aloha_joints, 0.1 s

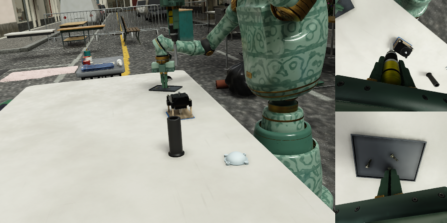R joints 38 39 -29 100 96 -132 4, 482 -306 25, 0 0 -100, -96 28 0, 3. L joints 139 10 -112 89 157 -95 117, 467 11 336, 2 1 -100, -34 94 0, 31. Torso joints 273. Base. Camera 680 1366 428, -11 -95 -31, -99 14 -8
[2.432, 0.167, -1.956, 1.550, 2.743, -1.660, 2.035, 0.28, 0.669, 0.684, -0.514, 1.739, 1.673, -2.299, 0.069, 0.03, 0.273, 0.000, 0.000, 0.000]

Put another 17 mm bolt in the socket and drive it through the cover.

[2.433, 0.167, -1.956, 1.549, 2.745, -1.662, 2.035, 0.19, 0.707, 0.710, -0.523, 1.746, 1.771, -2.316, 0.171, 0.00, 0.273, 0.000, 0.000, 0.000]
